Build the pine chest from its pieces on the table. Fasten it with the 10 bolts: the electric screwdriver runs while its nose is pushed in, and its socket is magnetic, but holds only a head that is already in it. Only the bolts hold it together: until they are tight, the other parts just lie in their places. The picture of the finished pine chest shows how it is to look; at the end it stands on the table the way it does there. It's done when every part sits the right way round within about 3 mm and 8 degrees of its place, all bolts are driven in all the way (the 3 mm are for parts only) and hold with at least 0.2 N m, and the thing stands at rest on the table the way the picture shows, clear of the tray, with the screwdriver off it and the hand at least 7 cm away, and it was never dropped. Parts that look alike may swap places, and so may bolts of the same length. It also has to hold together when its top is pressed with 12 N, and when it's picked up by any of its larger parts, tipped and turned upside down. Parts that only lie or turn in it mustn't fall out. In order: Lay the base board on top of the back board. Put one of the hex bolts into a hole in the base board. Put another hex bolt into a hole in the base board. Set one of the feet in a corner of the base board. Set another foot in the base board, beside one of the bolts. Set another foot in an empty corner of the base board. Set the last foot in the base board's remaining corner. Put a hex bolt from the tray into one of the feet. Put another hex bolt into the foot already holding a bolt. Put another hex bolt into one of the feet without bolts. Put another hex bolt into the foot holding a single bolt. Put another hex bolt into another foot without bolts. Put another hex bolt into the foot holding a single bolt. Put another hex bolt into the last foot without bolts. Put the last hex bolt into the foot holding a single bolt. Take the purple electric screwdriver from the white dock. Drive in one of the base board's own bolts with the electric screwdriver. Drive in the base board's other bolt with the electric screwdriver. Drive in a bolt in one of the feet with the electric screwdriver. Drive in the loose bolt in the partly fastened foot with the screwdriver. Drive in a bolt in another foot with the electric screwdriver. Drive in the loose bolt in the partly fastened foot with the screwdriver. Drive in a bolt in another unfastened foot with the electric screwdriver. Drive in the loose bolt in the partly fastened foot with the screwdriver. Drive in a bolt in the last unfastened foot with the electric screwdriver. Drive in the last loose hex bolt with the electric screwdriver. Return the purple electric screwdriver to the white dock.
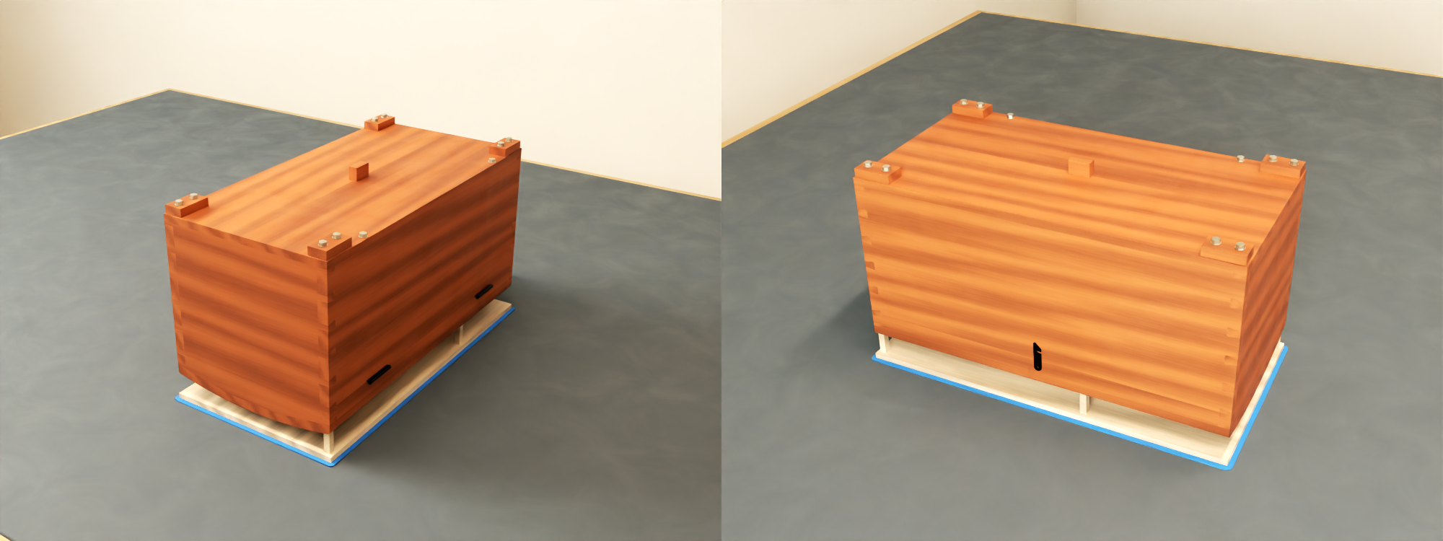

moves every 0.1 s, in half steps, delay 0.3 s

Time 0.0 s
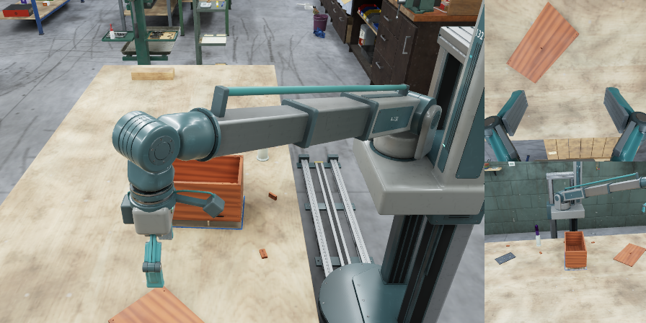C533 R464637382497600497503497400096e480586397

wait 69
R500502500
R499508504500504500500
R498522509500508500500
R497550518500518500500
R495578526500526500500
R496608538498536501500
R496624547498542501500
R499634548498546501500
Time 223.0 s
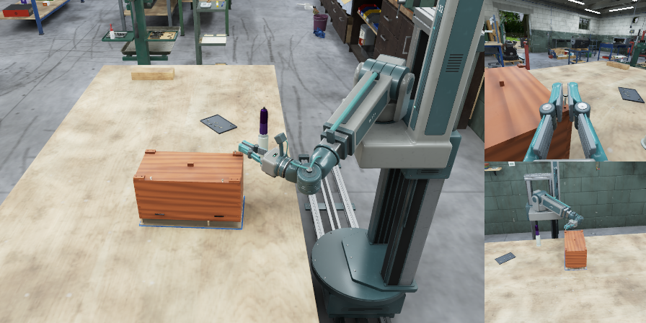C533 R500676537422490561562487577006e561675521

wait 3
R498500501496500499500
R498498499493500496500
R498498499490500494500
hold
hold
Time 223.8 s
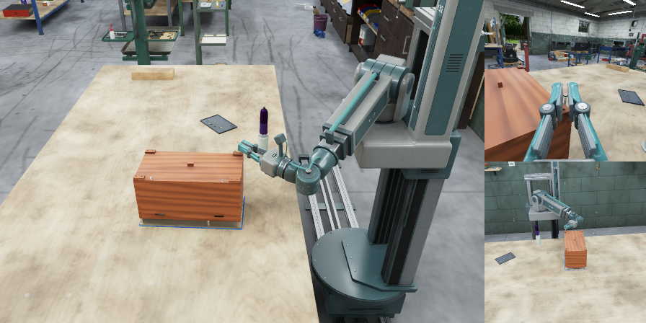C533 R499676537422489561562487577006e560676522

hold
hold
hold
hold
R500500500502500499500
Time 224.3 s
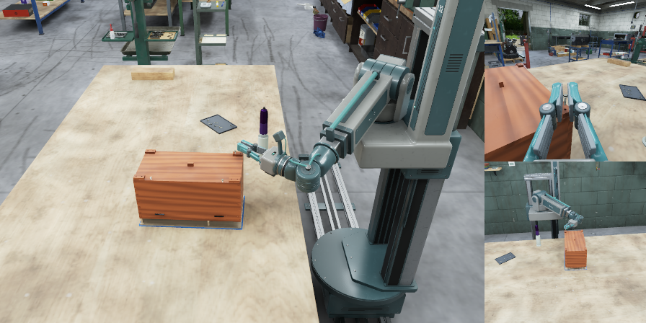C533 R499675537421493562562489578006e560673522

R500500500507500496500
R500502500509500493500
hold
hold
R500500500
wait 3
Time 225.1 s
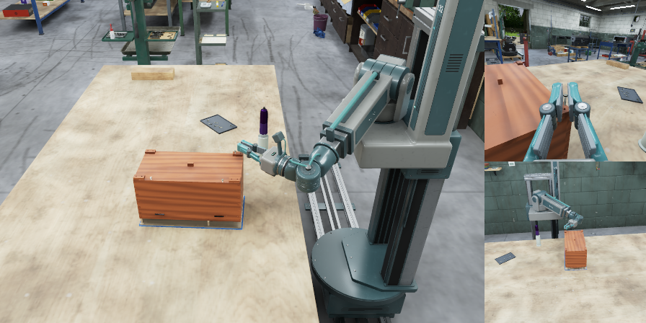C533 R499676537421493561562484577006e560674522

hold
R500506500
R500512500
R500516500
R500516500
R500512500
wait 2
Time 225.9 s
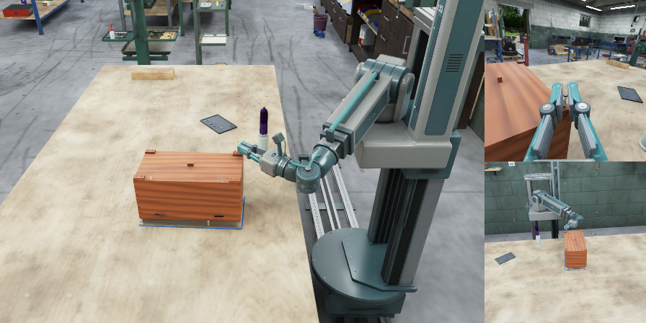C533 R499677537421493561561484577006e560675522

hold
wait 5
R500504500
R500508500
R500508500
hold
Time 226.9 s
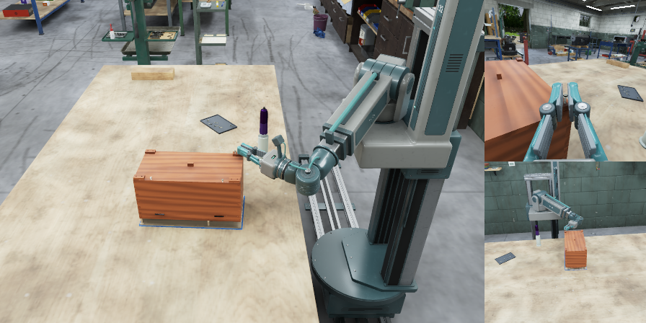C533 R499678537421493561561484577006e560676522

hold
hold
hold
hold
hold
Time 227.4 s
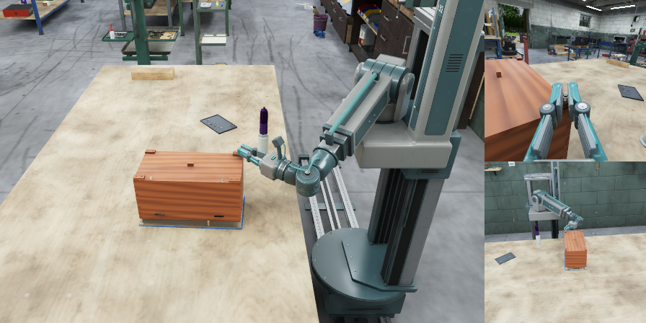C533 R499679537421493561561484577006e560677522

hold
hold
hold
hold
hold
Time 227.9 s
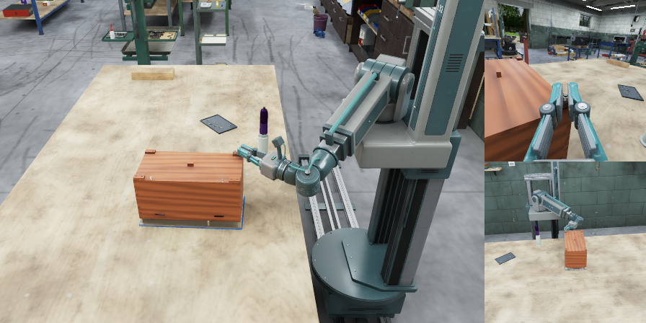C533 R499679537421493561561484577006e560677522

hold
hold
hold
hold
hold
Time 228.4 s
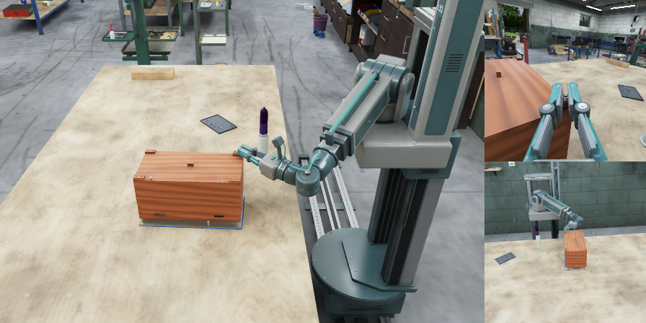C533 R499679537421493561561484577006e560677522

hold
hold
hold
hold
hold
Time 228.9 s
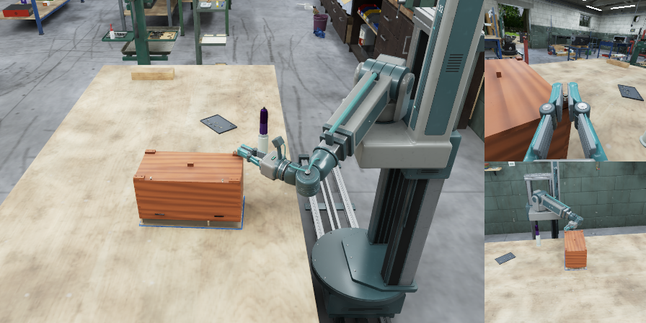C533 R499679537421493561561484577006e560677522

hold
hold
hold
hold
hold
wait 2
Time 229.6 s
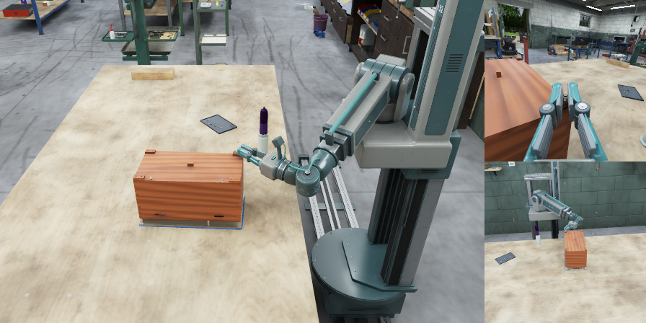C533 R499679537421493561561484577006e560677522

hold
hold
hold
hold
hold
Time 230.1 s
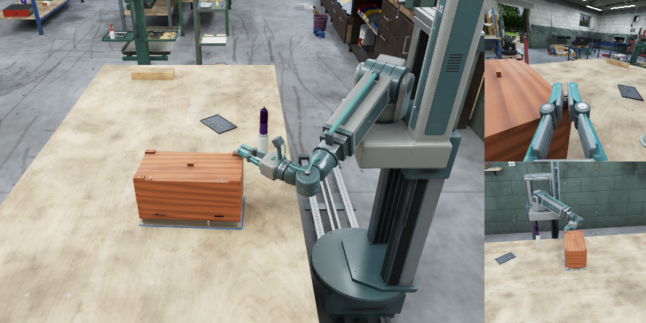C533 R499679537421493561561484577006e560677522

hold
hold
hold
hold
hold
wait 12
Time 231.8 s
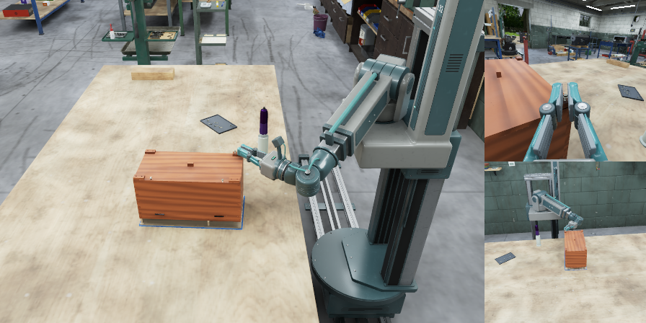C533 R499679537421493561561484577006e560677522

hold
hold
hold
hold
hold
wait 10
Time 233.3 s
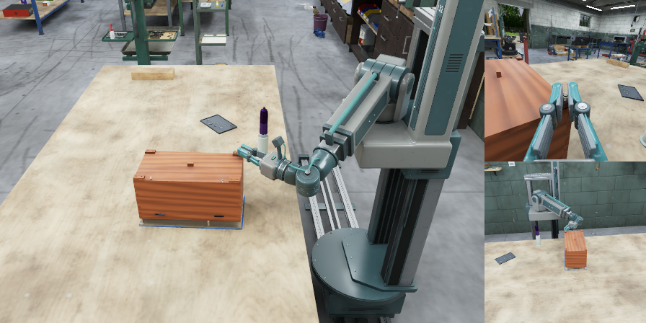C533 R499679537421493561561484577006e560677522

hold
hold
hold
hold
hold
